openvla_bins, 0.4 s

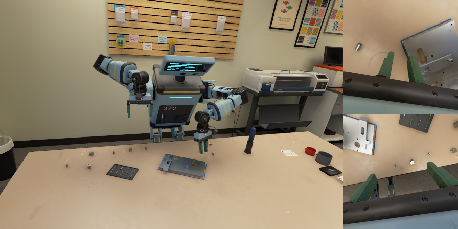R -178 2 1121, -8 92 38, -96 3 -27, 110. L 194 222 1221, 8 98 20, -76 19 -62, 30. Base. Camera 731, 7 -92 -38

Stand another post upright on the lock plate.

128 128 128 128 128 128 255 169 126 175 69 194 121 70 128 128 128
